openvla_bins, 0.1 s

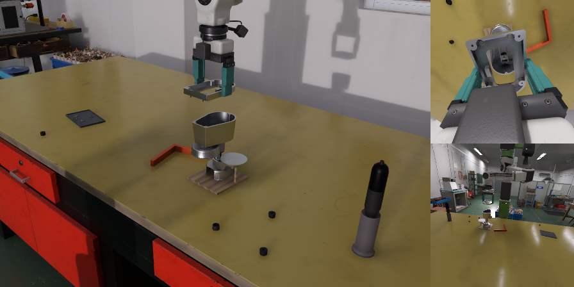R -6 -145 1043, -2 90 43, -73 -30 61, 85. Base. Camera 1346, 2 -90 -43

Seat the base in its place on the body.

128 135 131 128 129 129 205 128 128 128
